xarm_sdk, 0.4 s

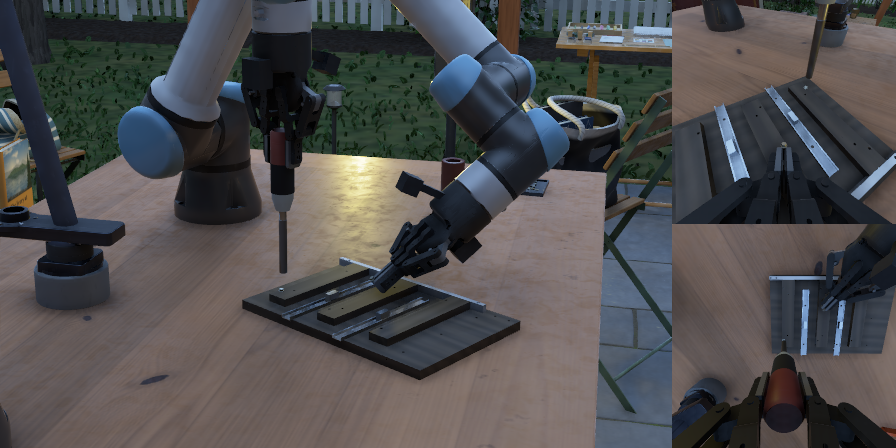R 293 40 984, 0 0 -100, 87 -50 0, 31. L 432 72 808, -67 -38 -64, -50 87 0, 2. Camera 687 -1263 1324, -23 92 -31, 97 24 0
right.set_servo_cartesian([292.6, 40.1, 983.7, -179.9, 0.1, 60.3])
right.set_gripper_position(311)
left.set_servo_cartesian([431.8, 72.5, 807.8, 179.6, -50.2, -150.0])
left.set_gripper_position(17)

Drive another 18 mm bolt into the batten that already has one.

right.set_servo_cartesian([328.9, 71.4, 1016.9, -179.8, 0.2, 60.3])
right.set_gripper_position(99)
left.set_servo_cartesian([432.9, 73.2, 815.8, 179.4, -50.0, -149.9])
left.set_gripper_position(0)
